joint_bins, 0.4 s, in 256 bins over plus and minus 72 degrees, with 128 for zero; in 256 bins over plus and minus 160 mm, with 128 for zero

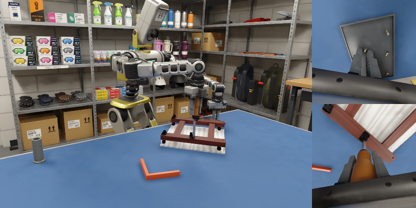R joints 88 34 -82 68 -94 96 -132, 558 -233 190, 0 0 -100, 26 97 0, 35. L joints 53 38 -63 87 61 -90 173, 476 215 17, 0 0 -100, -75 -66 0, 11. Torso joints 385. Base. Camera 1036 -1170 507, -58 77 -26, 80 60 1

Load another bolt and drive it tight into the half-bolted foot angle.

127 128 128 128 128 127 128 1 128 128 128 127 128 129 128 15 128 128 128 128
